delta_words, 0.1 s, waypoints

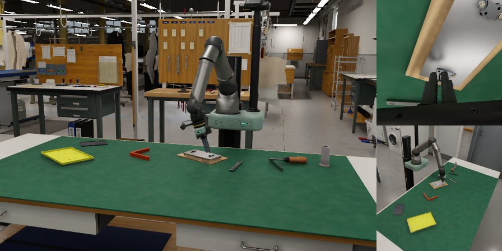R 102 477 1787, 31 95 -7, 19 1 98, 6. Base. Camera 532, 0 20 98, 100 -1 0

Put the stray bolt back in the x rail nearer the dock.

R right 2 down 8 near 4 tipaway 4 tipleft 3 close 6 B500500500
